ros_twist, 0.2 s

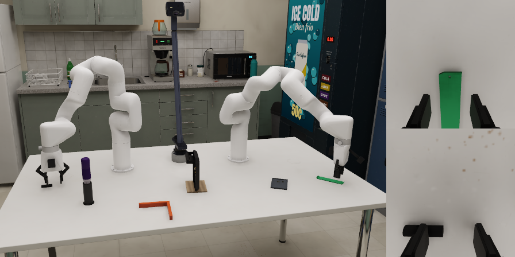R 216 -661 35, 0 -1 -100, -8 100 -1, 56. L 470 708 58, 0 0 -100, 68 -73 0, 48. Camera 1999 -380 785, -94 21 -28, 22 98 0

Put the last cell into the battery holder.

right_twist: {linear: {x: -0.016, y: -0.004, z: 0.005}, angular: {x: 0.00, y: 0.00, z: 0.00}}
right_gripper: {position: 0.056}
left_twist: {linear: {x: 0.000, y: 0.000, z: 0.000}, angular: {x: 0.00, y: 0.00, z: 0.00}}
left_gripper: {position: 0.049}
